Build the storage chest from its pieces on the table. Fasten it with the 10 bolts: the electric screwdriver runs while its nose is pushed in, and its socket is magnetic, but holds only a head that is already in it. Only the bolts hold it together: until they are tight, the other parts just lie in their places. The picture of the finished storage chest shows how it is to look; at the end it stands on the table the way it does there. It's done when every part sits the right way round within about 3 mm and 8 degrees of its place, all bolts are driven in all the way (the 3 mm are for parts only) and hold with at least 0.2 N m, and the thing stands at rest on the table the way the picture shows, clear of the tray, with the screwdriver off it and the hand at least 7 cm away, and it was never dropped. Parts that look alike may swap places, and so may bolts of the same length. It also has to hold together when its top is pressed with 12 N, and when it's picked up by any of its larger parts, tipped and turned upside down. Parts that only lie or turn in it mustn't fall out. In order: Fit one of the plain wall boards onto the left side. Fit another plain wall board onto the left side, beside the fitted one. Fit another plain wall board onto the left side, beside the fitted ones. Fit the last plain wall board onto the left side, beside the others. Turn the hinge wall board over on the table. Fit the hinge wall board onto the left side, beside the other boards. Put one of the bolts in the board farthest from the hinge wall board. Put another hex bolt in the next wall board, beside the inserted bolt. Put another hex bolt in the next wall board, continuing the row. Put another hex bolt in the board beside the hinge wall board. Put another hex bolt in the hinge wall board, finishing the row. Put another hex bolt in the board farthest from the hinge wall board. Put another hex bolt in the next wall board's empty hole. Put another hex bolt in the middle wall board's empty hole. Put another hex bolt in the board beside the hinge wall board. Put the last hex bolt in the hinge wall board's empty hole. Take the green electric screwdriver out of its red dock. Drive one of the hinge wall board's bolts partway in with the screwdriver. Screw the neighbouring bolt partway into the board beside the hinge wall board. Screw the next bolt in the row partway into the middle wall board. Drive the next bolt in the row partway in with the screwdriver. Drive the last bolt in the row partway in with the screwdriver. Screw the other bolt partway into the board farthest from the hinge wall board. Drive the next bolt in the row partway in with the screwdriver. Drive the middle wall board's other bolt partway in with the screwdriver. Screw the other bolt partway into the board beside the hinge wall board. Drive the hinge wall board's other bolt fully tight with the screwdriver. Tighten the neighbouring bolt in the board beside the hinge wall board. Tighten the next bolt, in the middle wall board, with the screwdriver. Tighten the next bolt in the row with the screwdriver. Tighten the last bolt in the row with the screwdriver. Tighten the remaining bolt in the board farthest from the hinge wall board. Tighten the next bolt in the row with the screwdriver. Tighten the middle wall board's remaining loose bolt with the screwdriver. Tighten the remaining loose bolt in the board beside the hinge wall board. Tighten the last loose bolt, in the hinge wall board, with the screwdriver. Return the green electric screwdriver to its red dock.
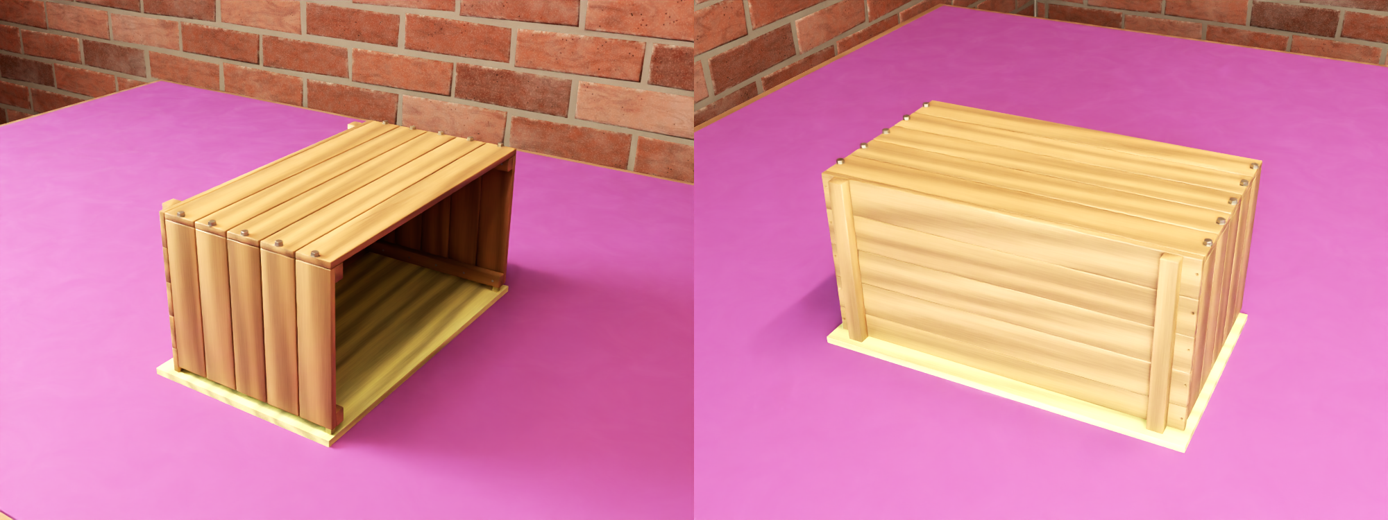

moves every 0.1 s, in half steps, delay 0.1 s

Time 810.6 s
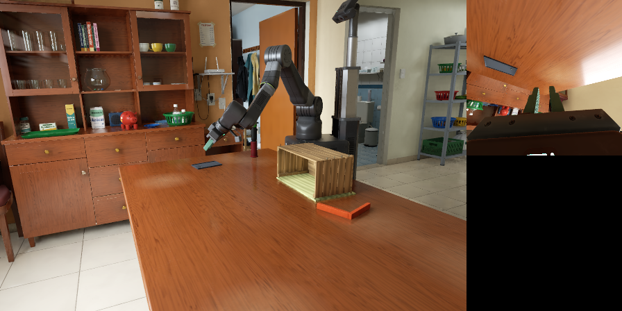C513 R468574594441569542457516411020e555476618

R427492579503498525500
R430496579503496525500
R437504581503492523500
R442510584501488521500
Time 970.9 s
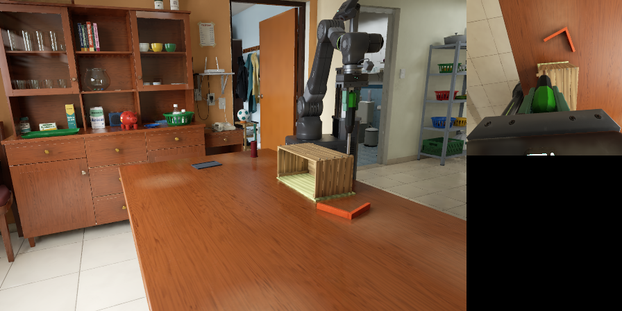C513 R611531536500600500406501466033e617449625

R470486490
R476492493
R486498497
R494504500
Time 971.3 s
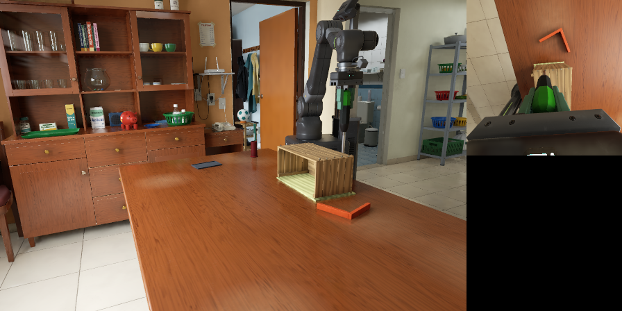C513 R606530533501600500406501466033e615450624

R499510501
R499510504
R499510504
R499510504
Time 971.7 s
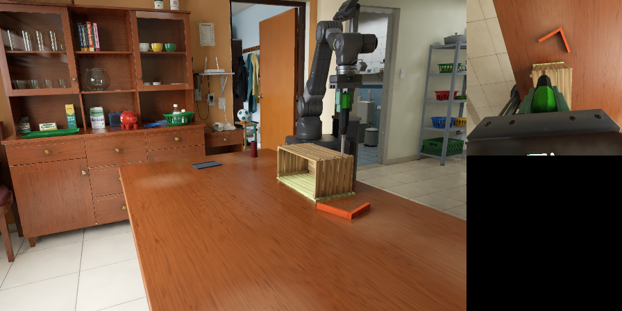C513 R606533534500600500406500466033e615451623

R500510503
R500510503
hold
R500506503
